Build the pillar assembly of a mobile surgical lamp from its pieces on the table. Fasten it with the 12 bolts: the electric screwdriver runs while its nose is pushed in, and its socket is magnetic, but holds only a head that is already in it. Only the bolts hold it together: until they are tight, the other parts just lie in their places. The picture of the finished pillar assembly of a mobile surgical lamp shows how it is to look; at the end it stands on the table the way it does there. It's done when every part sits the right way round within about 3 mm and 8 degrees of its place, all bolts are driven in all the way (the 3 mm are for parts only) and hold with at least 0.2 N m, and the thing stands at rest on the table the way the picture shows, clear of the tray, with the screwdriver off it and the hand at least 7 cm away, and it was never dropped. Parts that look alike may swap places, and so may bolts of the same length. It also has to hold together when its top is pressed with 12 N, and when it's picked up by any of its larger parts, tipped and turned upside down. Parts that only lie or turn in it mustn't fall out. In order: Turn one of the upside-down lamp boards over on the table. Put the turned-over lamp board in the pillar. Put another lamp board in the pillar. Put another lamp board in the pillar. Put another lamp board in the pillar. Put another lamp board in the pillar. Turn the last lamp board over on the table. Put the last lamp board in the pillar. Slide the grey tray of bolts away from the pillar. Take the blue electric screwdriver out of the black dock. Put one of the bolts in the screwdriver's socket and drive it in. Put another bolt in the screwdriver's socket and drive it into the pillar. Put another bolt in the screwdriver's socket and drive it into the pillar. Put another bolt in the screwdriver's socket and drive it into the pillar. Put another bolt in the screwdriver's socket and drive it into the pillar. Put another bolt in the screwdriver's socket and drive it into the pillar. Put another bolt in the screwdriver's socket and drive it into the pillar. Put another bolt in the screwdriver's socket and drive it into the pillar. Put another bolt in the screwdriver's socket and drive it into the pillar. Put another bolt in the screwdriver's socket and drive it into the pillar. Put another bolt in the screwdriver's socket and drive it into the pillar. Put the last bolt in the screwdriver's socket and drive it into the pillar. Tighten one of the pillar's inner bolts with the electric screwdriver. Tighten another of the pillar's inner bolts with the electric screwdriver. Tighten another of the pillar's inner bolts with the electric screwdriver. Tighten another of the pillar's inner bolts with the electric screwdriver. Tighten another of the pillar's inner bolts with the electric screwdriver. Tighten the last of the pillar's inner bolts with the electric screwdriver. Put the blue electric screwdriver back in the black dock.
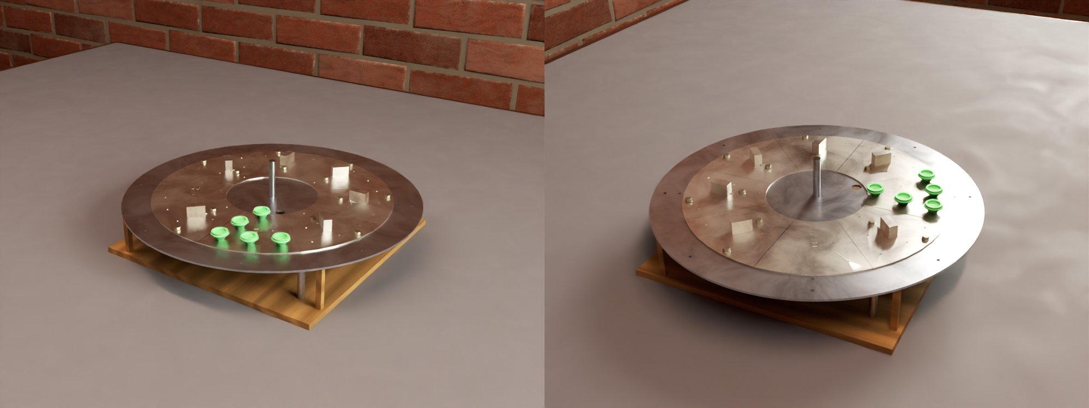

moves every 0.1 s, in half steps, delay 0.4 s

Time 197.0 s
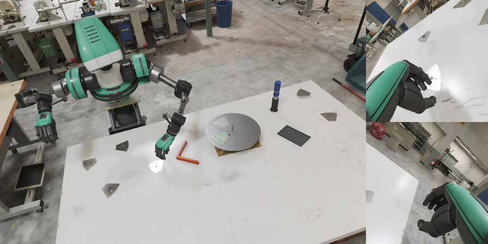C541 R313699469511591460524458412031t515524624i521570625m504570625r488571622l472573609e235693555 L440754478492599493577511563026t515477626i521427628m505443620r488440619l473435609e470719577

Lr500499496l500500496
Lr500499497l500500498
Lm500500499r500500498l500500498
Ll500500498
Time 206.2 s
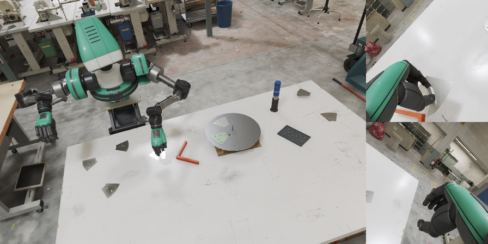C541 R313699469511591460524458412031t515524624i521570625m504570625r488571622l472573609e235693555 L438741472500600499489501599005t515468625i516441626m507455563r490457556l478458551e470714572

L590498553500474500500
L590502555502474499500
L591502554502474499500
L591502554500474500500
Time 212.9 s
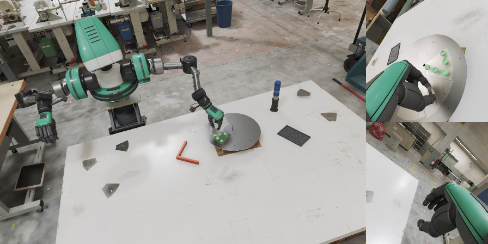C541 R313699469511591460524458412031t515524624i521570625m504570625r488571622l472573609e235693555 L515749517501600500416501555005t515468625i516441626m507455563r490457556l478458551e483699616

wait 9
L500498500
L501498502500502500500
L503498500
L503500500500502500500
L503500500
L504498502
L503498500
hold
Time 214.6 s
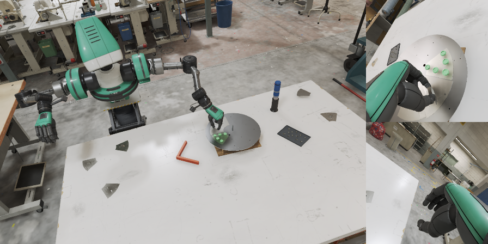C541 R313699469511591460524458412031t515524624i521570625m504570625r488571622l472573609e235693555 L516749517501600500417501556005t515468625i516441626m507455563r490457556l478458551e483698616

hold
hold
hold
hold
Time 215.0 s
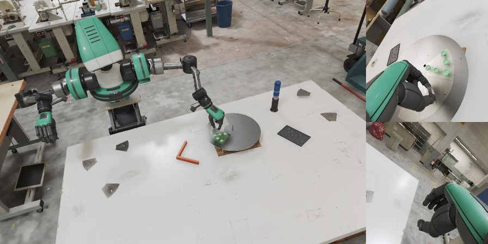C541 R313699469511591460524458412031t515524624i521570625m504570625r488571622l472573609e235693555 L516749517501600500417501556005t515468625i516441626m507455563r490457556l478458551e483698616

Le499512498
hold
L501502502
hold
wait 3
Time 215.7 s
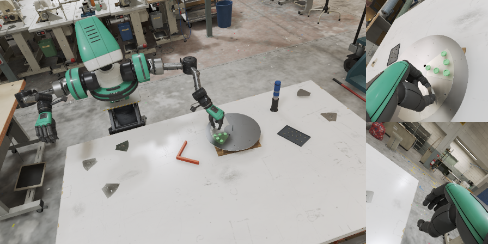C541 R313699469511591460524458412031t515524624i521570625m504570625r488571622l472573609e235692555 L516749517501600500417501556005t515468625i516441626m507455563r490457556l478458551e483700616

hold
Lt500487496
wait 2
Lt500491498i501509497
Lt500498500i500502500
Lt500501500i500499500
Lt500501500i500499500
Lt500502499i500498499
hold
Lt500501500
Lt500499500m500500502r500501502l500501501
Lt501500500i499498500m500503504r500504504l501502505
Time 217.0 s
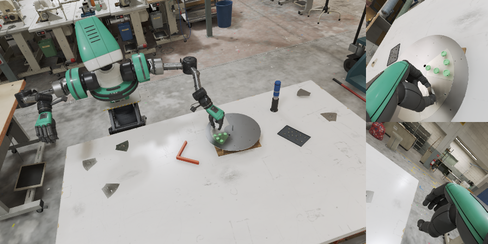C541 R313699469511591460524458412031t515524624i521570625m504570625r488571622l472573609e235692555 L517749517501600500417501556008t515470625i515439626m507455563r490457556l478458551e483700616

Lm499501506r500502506
L500498500t500502500i500498500r500501504l500501503
L500496500m500500503r500500502l500500502
L500494500t500503500i500497500m500500502r500500502
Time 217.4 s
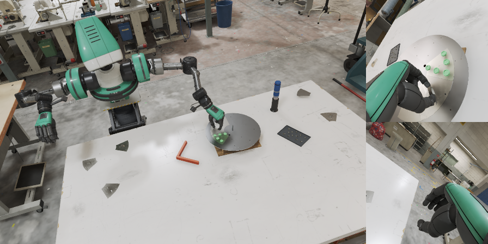C541 R313699469511591460524458412031t515524624i521570625m504570625r488571622l472573609e235692555 L517749517501600500417501556009t515471624i515437625m507456564r490458557l478459551e483700616

L500492500m500500502l500500502
L500488500t500503500i500496500m500500502r500500502
L500480500m500500502r500500502l500500502
L500474500m500500502r500500502
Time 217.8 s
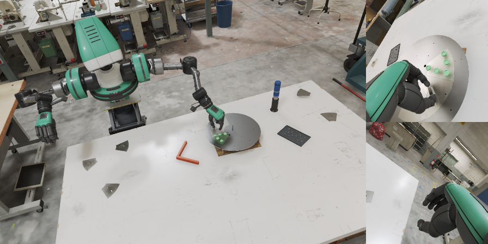C541 R313699469511591460524458412031t515524624i521570625m504570625r488571622l472573609e235692555 L517749517501600500417501556012t515473624i515434625m507457570r490460562l478460556e483700616

L498472501t500501500m500500502r500500502l501501502
L498476501m500499502
L501484502
L500494500
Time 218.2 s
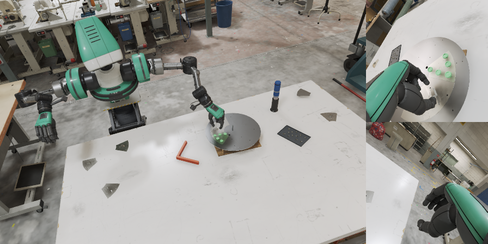C541 R313699469511591460524458412031t515524624i521570625m504570625r488571622l472573609e235692555 L517746517501600500417501556017t515475624i515430625m506457572r490460564l478460558e483700616

hold
hold
hold
hold
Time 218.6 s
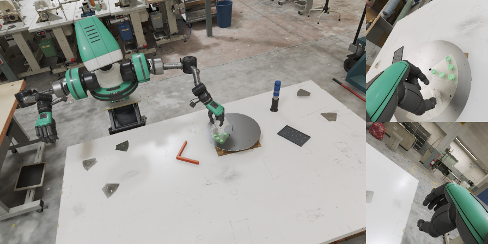C541 R313699469511591460524458412031t515524624i521570625m504570625r488571622l472573609e235692555 L517741517501600500417501556018t515476624i515430625m506457574r490460566l479461560e483699616

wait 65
L493496501
L473488499500498500500
L449478498500494500500
L424474496500492500500
L405476495500492500500
L395484496501494502500
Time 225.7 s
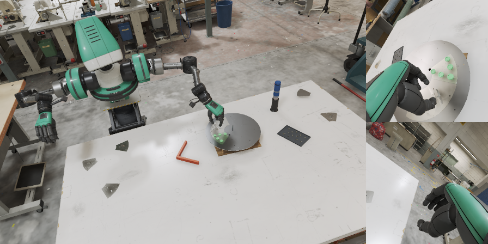C541 R313699469511591460524458412031t515524624i521570625m504570625r488571622l472573609e235692555 L514741517501600500417501555018t515476624i515430625m506456574r490460566l479461560e483699616

L392490496501494502500
L390498495501494502500e498526463
L388502497501494502500
L387502495
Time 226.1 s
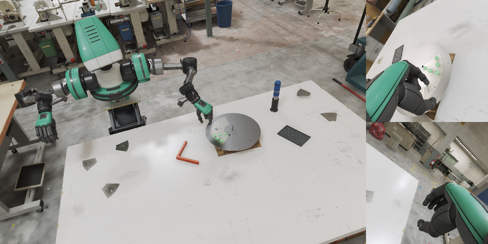C541 R313699469511591460524458412031t515524624i521570625m504570625r488571622l472573609e235692556 L498736516501600499414502551018t515476624i515430625m506456574r490460566l479461560e483700615

L387502495501496502500
L387500495501494502500
L388498494e482508422
L394500491500496500500e491456427
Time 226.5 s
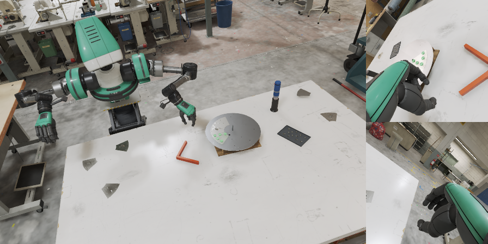C541 R313699469511591460524459412031t515524624i521570625m504570625r488571622l472573609e235692555 L475736515501600500412501547018t515476624i515430625m506456574r490460566l479461560e483705607

L400500492500496500500e493426428
L397500495501496502500e482416422
L391498497503494503500e468416415
L389498498501494502500e454424413
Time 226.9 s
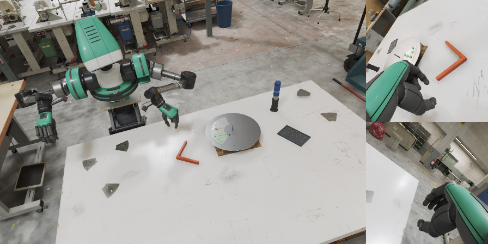C541 R313699469511591460524459412031t515524624i521570625m504570625r488571622l472573609e235692555 L448736514501600499410501544018t515476624i515430625m506456574r490460566l479461560e479709588

L391498500501494502500e443436415
L389500498501496502500e431446417
L388500497501496502500e421454420
L387500495500496503500e410452426
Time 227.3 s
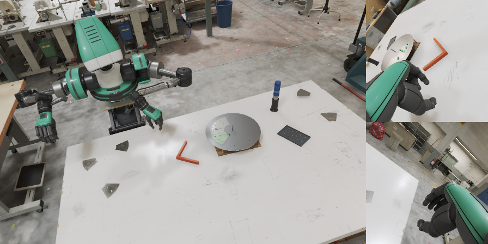C541 R313699469511591460524458412031t515524624i521570625m504570625r488571622l472573609e235692555 L428736513501600500409501541018t515476624i515430625m506456574r490460566l479461560e475696575

L387506495500494503500e401446437
L392522496501494502500e394448447
L400536495500494500500e393456459
L419560497500494500500e408494464
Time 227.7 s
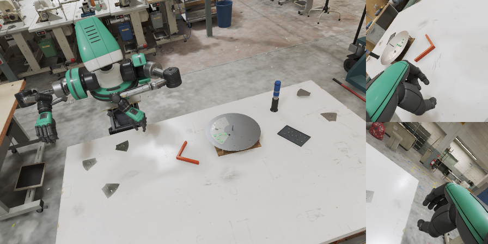C541 R313699469511591460524459412031t515524624i521570625m504570625r488571622l472573609e235692555 L404736512501600500407501537018t515476624i515430625m506456574r490460566l479461560e460683557

L441570497500494503500
L466568500
L484550500
L494526499498500501500
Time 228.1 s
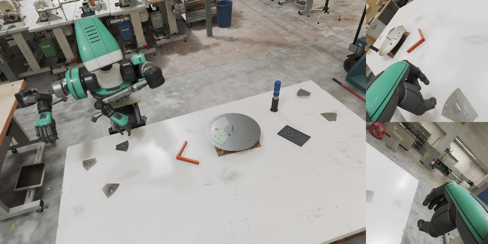C541 R313699469511591460524458412031t515524624i521570625m504570625r488571622l472573609e235692555 L382742511501600500406501533018t515476624i515430625m506456574r490460566l479461560e437673544

hold
hold
hold
hold
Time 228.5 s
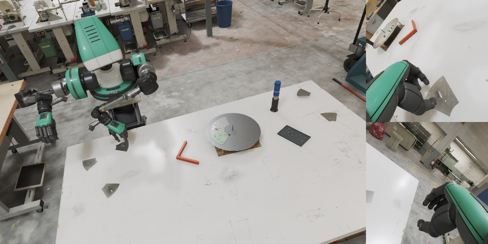C541 R313699468511591460524459412031t515524624i521570625m504570625r488571622l472573609e235692556 L375755511500600501405500531018t515476624i515430625m506456574r490460566l479461560e427679540

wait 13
L498504501
L497520500
L496534498500498500500e486514493
L496534498
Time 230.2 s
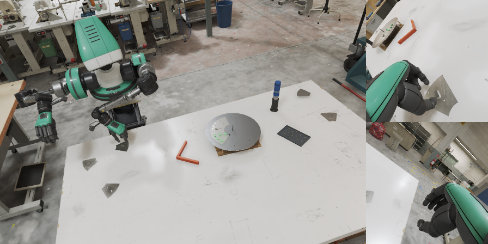C541 R313699469511591460524458412031t515524624i521570625m504570625r488571622l472573609e235692556 L375755511500600500405500531018t515476624i515430625m506456574r490460566l479461560e427680540

L499524498
L500510500
hold
hold
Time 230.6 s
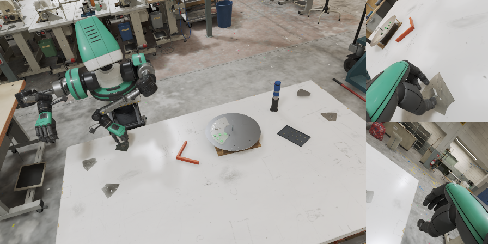C541 R313699469511591460524459412031t515524624i521570625m504570625r488571622l472573609e235693555 L374760511500600500405500530018t515476624i515430625m506456574r490460566l479461560e426682539

hold
hold
Lt500497500i500502500
Lt500495500i500504500
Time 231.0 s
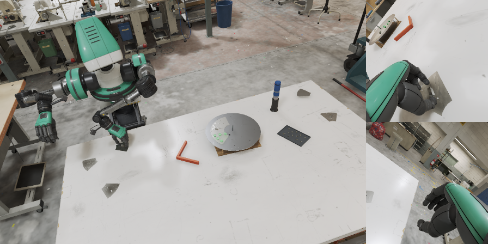C541 R313699469511591460524458412031t515524624i521570625m504570625r488571622l472573609e235693555 L374762510500600500405500530018t515476624i515430625m506456574r490460566l479461560e425683539

hold
Lt500495500i500504500
Lt500495500i500505500
Lt500494500
Lt500494500i500505500
Lt500493499i500505500
Lt500492499i500505500
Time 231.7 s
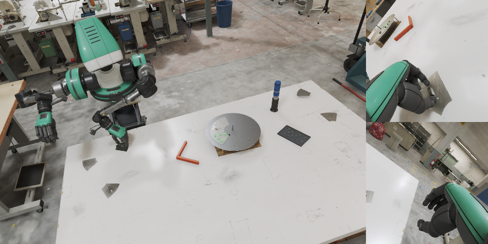C541 R313699469511591460524458412031t515524624i521570625m504570625r488571622l472573609e235693555 L374762511500600500405500530014t515473625i515432625m507456574r490460566l479461560e425683539

Lt500491499i501505500
Lt500496499i500502499
Lt500491497i501506498m500500499r500500499l500499499
Lt501487496i502510497m500500497r500500497l500500497
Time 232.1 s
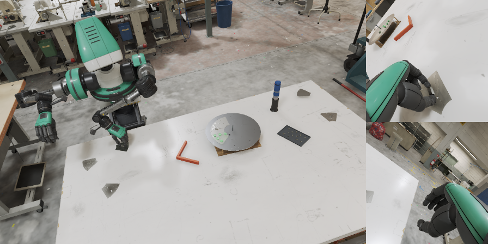C541 R313699469511591460524458412031t515524624i521570625m504570625r488571622l472573609e235693555 L374762511499600500405499530009t515471625i515438626m507456574r490460566l479461560e425683539

Lt501486495i502511496
Lt501486496m500500497r500500497l501500497
Lm500500497r500500497
Lm500500497l501499498
Lm500500497r500500497l500500498
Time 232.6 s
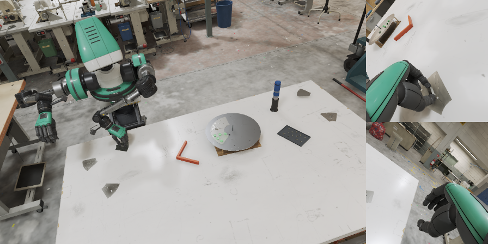C541 R313699469511591460524458412031t515524624i521570625m504570625r488571622l472573609e235693555 L374762511500600500405500530005t515469625i516440625m507456572r490460564l479461558e425683539

Lm500500497l500500498
Lm500500497r499500497l500500498
Lm500500497l500499498
Lm500500497r500499498
Lm500499498l500499499
